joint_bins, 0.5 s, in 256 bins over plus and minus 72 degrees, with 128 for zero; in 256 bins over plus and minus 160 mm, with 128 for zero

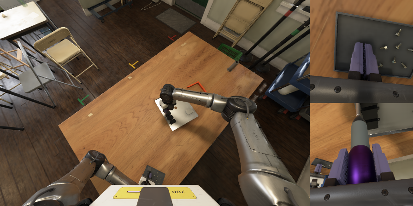R joints 61 24 -92 93 73 -90 42, 436 -90 203, -24 -12 -96, 47 -88 -1, 36. L joints 15 19 -125 105 -16 -85 101, -3 42 20, 28 -12 -95, -40 -92 0, 2. Torso joints 520. Base. Head 0 69. Camera 216 0 883, 36 0 -93, 0 -100 0

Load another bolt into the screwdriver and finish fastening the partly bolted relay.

128 128 128 127 128 128 128 0 128 128 128 128 128 128 128 0 128 128 128 128 128 128
